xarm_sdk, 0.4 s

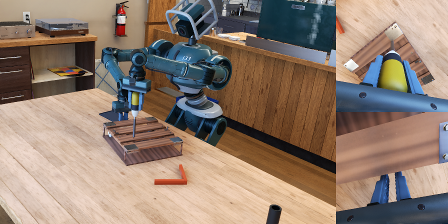R 445 -36 47, 0 0 -100, 97 -25 0, 13. L 584 231 256, -1 0 -100, 43 -90 0, 35. Base. Camera 1506 1363 803, -65 -66 -36, -73 68 8
right.set_servo_cartesian([444.6, -36.0, 46.7, 179.8, -0.1, 75.7])
right.set_gripper_position(99)
left.set_servo_cartesian([584.3, 231.0, 256.3, -180.0, 0.5, 25.6])
left.set_gripper_position(272)
base.move(0.0, 0.0, 0.0)

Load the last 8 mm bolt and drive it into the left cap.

right.set_servo_cartesian([444.5, -34.6, 33.2, 179.8, -0.1, 75.7])
left.set_servo_cartesian([583.9, 229.7, 245.1, -180.0, 0.5, 25.6])
left.set_gripper_position(0)
base.move(0.1, 0.0, 0.0)
